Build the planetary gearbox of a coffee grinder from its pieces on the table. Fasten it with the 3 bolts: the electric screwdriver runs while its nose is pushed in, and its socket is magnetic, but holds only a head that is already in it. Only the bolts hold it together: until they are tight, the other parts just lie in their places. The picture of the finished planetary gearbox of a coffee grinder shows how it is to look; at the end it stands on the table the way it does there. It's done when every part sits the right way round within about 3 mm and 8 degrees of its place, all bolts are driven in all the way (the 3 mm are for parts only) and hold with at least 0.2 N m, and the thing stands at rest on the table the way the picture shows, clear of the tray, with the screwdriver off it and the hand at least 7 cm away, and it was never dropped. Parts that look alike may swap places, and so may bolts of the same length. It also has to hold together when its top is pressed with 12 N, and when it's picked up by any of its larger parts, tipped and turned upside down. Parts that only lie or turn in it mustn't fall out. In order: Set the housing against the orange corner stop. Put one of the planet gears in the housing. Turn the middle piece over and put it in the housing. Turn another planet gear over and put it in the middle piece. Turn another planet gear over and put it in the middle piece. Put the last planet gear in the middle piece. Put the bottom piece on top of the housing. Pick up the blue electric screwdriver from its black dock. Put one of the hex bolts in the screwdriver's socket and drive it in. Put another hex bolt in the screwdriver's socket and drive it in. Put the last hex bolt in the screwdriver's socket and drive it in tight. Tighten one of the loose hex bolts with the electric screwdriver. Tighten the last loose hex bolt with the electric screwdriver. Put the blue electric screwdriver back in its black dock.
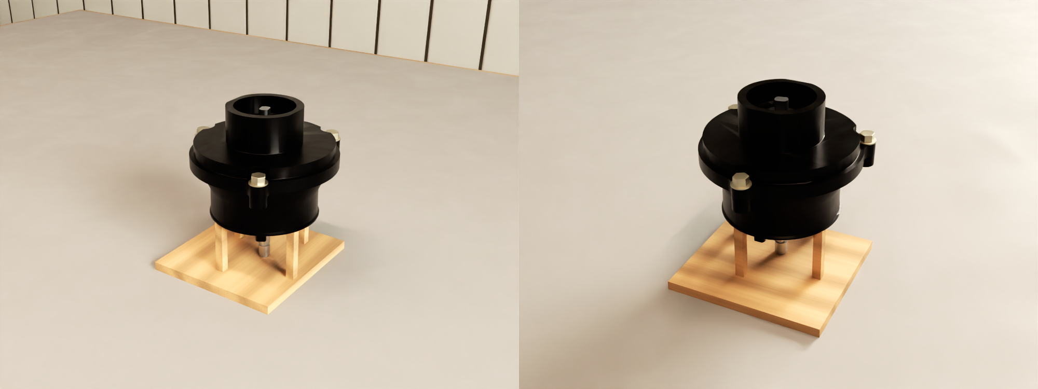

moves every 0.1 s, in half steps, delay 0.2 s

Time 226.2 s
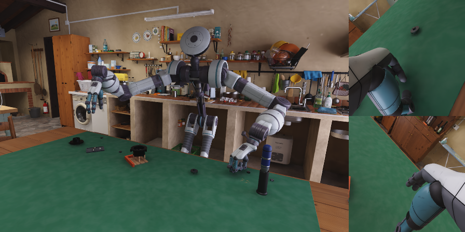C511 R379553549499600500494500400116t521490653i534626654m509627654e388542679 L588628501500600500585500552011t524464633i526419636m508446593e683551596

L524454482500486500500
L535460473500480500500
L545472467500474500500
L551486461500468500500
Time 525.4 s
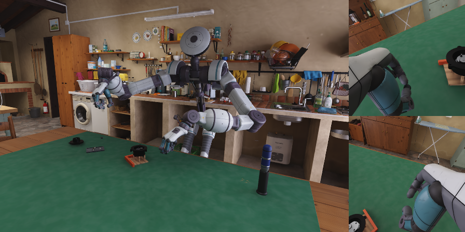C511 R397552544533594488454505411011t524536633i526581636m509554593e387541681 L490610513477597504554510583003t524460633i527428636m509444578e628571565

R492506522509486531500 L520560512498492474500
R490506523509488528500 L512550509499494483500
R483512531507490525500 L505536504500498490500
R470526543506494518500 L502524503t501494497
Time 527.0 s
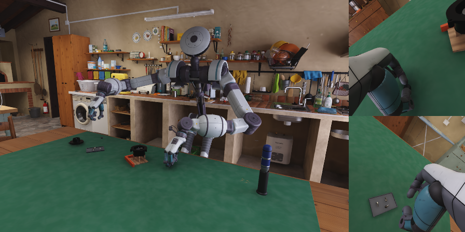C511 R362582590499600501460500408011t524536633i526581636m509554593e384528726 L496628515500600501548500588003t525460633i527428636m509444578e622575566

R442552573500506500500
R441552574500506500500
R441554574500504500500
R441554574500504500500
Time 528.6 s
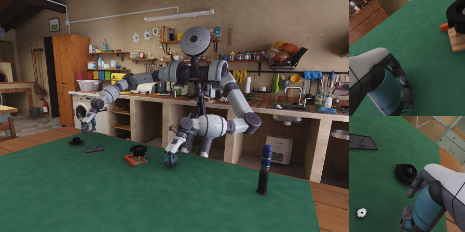C511 R330619631500600501452500412011t524536633i526581636m509554593e387517747 L496628515500600501548500588003t525460633i527428636m509444578e622575566

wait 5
L500502500
L500504500
L500504500
L500504500
hold
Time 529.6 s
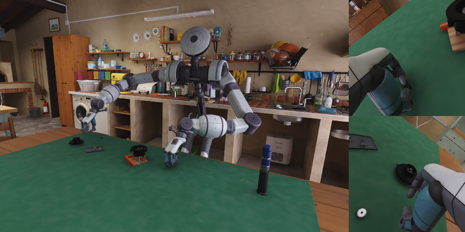C511 R330619631500600501452500412011t524536633i526581636m509554593e387517747 L496628515500600501548500588003t525460633i527428636m509444578e622575566

L500500500
hold
hold
hold
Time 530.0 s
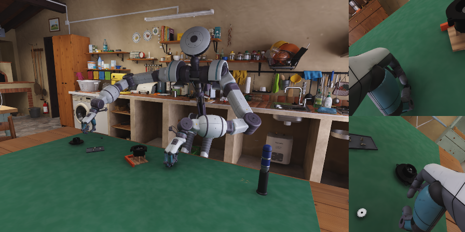C511 R330619631500600501452500412011t524536633i526581636m509554593e387517747 L496629515500600501548500588003t525460633i527428636m509444578e622575566

hold
hold
hold
hold
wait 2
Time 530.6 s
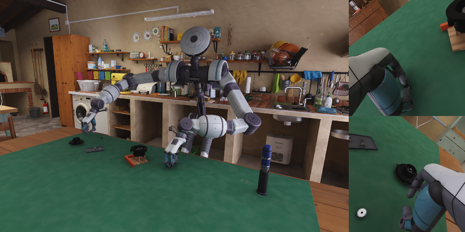C511 R330619631500600501452500412011t524536633i526581636m509554593e387517747 L496629515500600501548500588003t525460633i527428636m509444578e622575566

hold
Lt501496498i501504498
Lt500498499i500502499
Lt500501500i500499500
hold
Lt500501500i500498500
Lt500503500i500495500m500501504
Lt500506500i499493500m500501507
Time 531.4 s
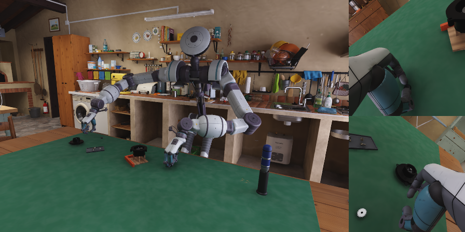C511 R330619631500600501452500412011t524536633i526581636m509554593e387517747 L496629515500600501548500588004t525460633i527427636m509444578e622575566

Lt499505500i499494500m500500507
Lt499502500m500500508
Lm500500507
Lm500501506
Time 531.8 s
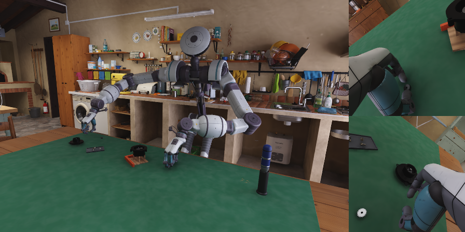C511 R330619631500600501452500412011t524536633i526581636m509554593e387517747 L496629515500600501548500588012t525465633i526420636m509445585e622575566

hold
hold
L501494502m500500501
L501484502
L502468499
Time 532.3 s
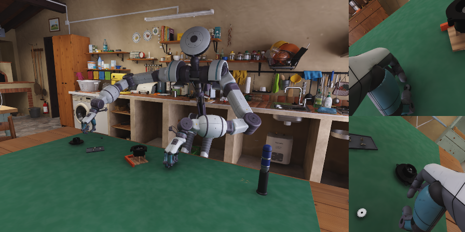C511 R330619631500600501452500412011t524536633i526581636m509554593e387517747 L496629515500600501548500588012t524465633i526420636m509446592e622575566

L502458499
L500468500
hold
hold
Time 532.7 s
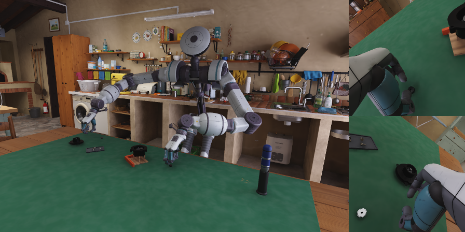C511 R330619631500600501452500412011t524536633i526581636m509554593e387517747 L497623515500600500548500588012t524465633i526420636m509446593e623574565

L500500500
hold
hold
hold
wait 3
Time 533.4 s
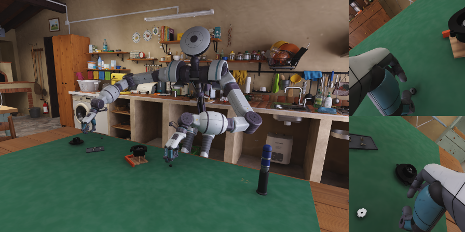C511 R330619631500600501452500412011t524536633i526581636m509554593e387517747 L497621516500600501548500588012t524465633i526420636m509446593e623573565

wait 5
L499494493500502500500
L498488484500506500500
L500482470500514500500
L499482460500524500500
L499486453500530500500
L499494450501534502500
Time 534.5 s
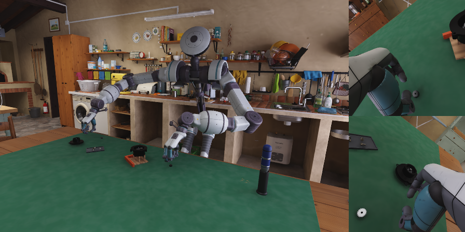C511 R330619632500600501452500412011t524536633i526581636m509554593e387517747 L496620513500600501551500586012t524465633i526420636m509446593e623571563

L500498447501538502500
L500500447500538503500e500464474
L499504450498534501500
L498506451500526500500
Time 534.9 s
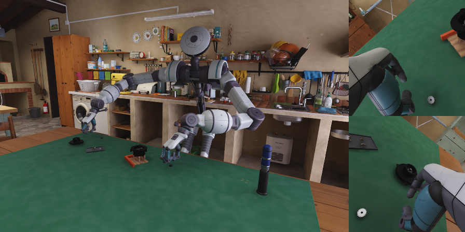C511 R330619631500600501452500412011t524536633i526581636m509554593e387517747 L496617503500600501569499572012t524465633i526420636m509446593e623565558

L498508461501518502500
L499508473500510503500
L502504486
hold
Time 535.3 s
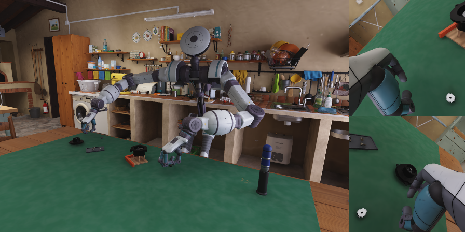C511 R330619631500600501452500412011t524536633i526581636m509554593e387517747 L496618492500600500584499554012t524465633i526420636m509446593e621560554

L500500500500500500500
hold
hold
hold
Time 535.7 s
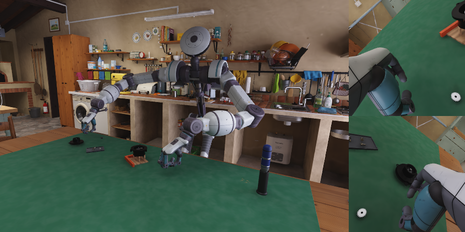C511 R330619631500600501452500412011t524536633i526581636m509554593e387517747 L496619490500600500585500552012t524465633i526420636m509446593e620560554

hold
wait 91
L501500504
L501500514
L500504533
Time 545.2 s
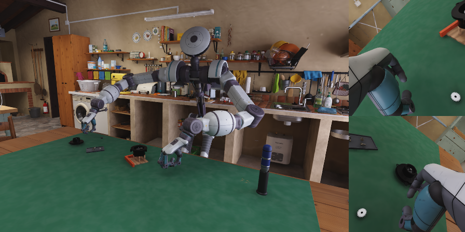C511 R330619631500600501452500412011t524536633i526581636m509554593e387517747 L496619490500600500585500552012t524465633i526420636m509446593e620560554

L499506554
L496510574
L499514587
L500518581e525514519
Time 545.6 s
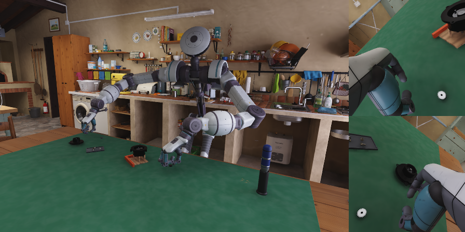C511 R330619631500600501452500412011t524536633i526581636m509554593e387517747 L496620497500600500585500552012t524465633i526420636m509446593e623561556

L502522562
L501524537
L501528517
L498524504
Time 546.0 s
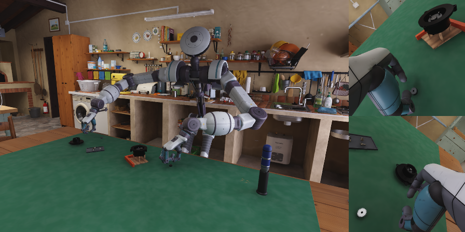C511 R330619632500600500452500412011t524536633i526581636m509554593e387517747 L496623513500600500585501552012t524465633i526420636m509446593e628565560

L498516501
L500508500
hold
hold
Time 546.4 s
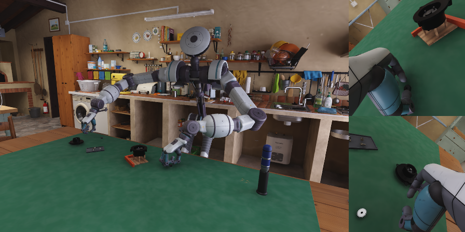C511 R330619631500600501452500412011t524536633i526581636m509554593e387517747 L496628515500600500585500552012t524465633i526420636m509446593e628567561

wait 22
L500502500
hold
L498504501
hold
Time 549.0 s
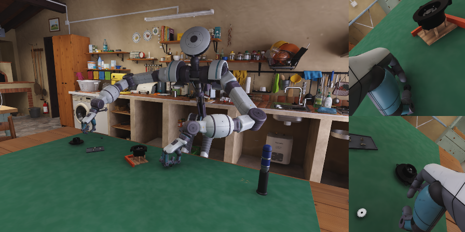C511 R330619631500600501452500412011t524536633i526581636m509554593e387517747 L496629515500600500585500552012t524465633i526420636m509446593e628567562

L500504500
L502504499
L500504500
L500504500
